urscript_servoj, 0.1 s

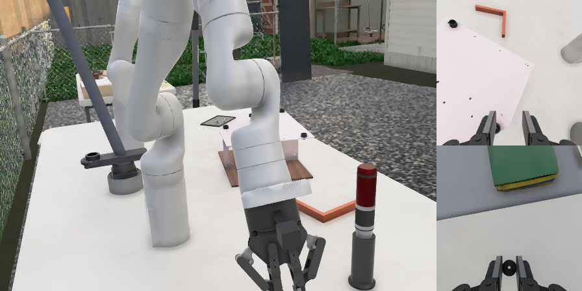R joints -66 23 11 131 -3 3 -23, 152 -747 108, 3 -40 -92, -98 16 -10, 16. L joints -8 17 -47 117 -25 37 55, 325 8 233, -6 -52 -85, -94 -25 22, 32. Camera -79 -1207 510, 28 91 -32, 95 -31 -6
servoj([-1.1448, 0.4062, 0.1956, 2.2831, -0.0487, 0.0564, -0.3940]) # right
rq_move(207) # right
servoj([-0.1428, 0.3029, -0.8120, 2.0472, -0.4397, 0.6481, 0.9650]) # left
rq_move(160) # left

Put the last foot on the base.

servoj([-1.2917, 0.2714, 0.0394, 2.2602, -0.1230, 0.2830, -0.3658]) # right
rq_move(254) # right
servoj([-0.1274, 0.2947, -0.7878, 1.9915, -0.4785, 0.7301, 0.8422]) # left
